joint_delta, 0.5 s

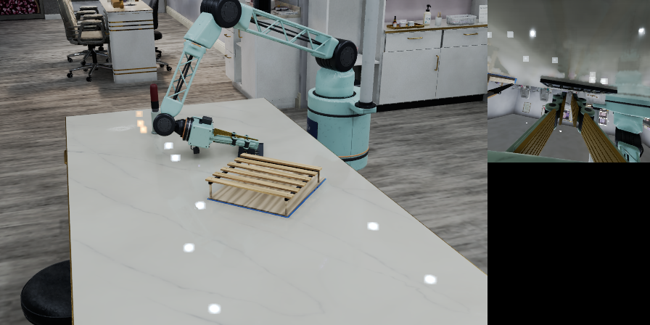R joints -19 64 87 31 100 15, 530 360 37, -94 20 -26, -21 -98 0, 14. Torso joints 7. Base. Camera 1115 2313 786, -25 -89 -38, -96 28 -1

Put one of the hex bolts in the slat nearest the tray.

R502509495503496499496
